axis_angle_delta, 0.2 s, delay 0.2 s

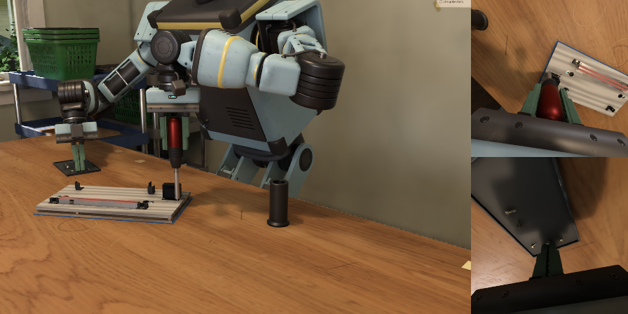R 448 -182 18, 15 31 -94, -91 42 0, 2. L 436 227 149, 0 0 -100, 70 -71 0, 33. Base. Camera 1118 1070 409, -69 -67 -26, -69 72 0

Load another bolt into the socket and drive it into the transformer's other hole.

right position: 0.0 0.0 -0.1; rotation: -0.46 0.84 0.28 0.1; gripper: 0.3
left position: 0.0 0.0 -0.3; rotation: -0.81 0.57 -0.10 0.3; gripper: 2.3
